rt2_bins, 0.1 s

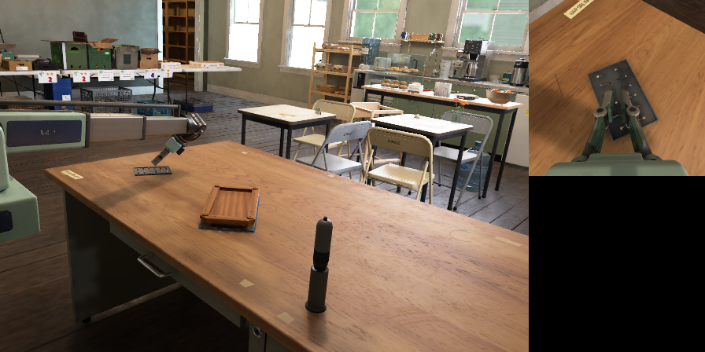R 790 433 51, -48 51 -72, 73 69 0, 11. Base. Camera -146 -1109 578, 68 66 -31, 71 -70 6

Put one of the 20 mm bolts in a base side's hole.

0 123 129 128 132 130 100 227 128 128 128
